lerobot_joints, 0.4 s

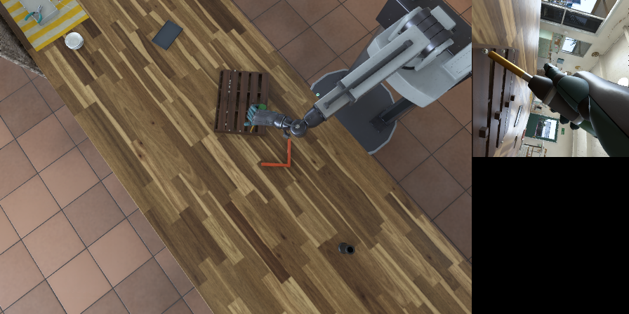R joints 3 73 93 -86 -61 38, 664 -233 159, -20 -89 -41, 93 -30 20, 0, tips 64 97 78, 21 44 87, 5 34 82, -11 34 77, -28 41 74. Torso joints 663. Base. Camera 1005 122 1434, -11 -17 -98, -79 61 -2
{"j1.pos": 2.8, "j2.pos": 72.6, "j3.pos": 93.5, "j4.pos": -85.7, "j5.pos": -60.8, "j6.pos": 37.7, "grip.pos": 0, "thumb_x.pos": 64.4, "thumb_y.pos": 96.7, "thumb_z.pos": 78.2, "index_x.pos": 21.3, "index_y.pos": 43.6, "index_z.pos": 87.5, "middle_x.pos": 4.9, "middle_y.pos": 34.4, "middle_z.pos": 81.7, "ring_x.pos": -11.2, "ring_y.pos": 33.9, "ring_z.pos": 77.3, "little_x.pos": -27.5, "little_y.pos": 41.3, "little_z.pos": 73.5, "t1.pos": 663.3, "forward.pos": 0.0, "left.pos": 0.0, "turn_left.pos": 0.0}

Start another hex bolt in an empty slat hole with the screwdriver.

{"j1.pos": 1.7, "j2.pos": 75.8, "j3.pos": 134.5, "j4.pos": -79.5, "j5.pos": -64.9, "j6.pos": 19.1, "grip.pos": 0, "thumb_x.pos": 64.9, "thumb_y.pos": 95.5, "thumb_z.pos": 79.4, "index_x.pos": 21.3, "index_y.pos": 41.4, "index_z.pos": 81.7, "middle_x.pos": 5.0, "middle_y.pos": 33.7, "middle_z.pos": 73.9, "ring_x.pos": -11.4, "ring_y.pos": 33.7, "ring_z.pos": 71.9, "little_x.pos": -27.4, "little_y.pos": 40.5, "little_z.pos": 71.6, "t1.pos": 663.4, "forward.pos": 0.0, "left.pos": 0.0, "turn_left.pos": 0.0}
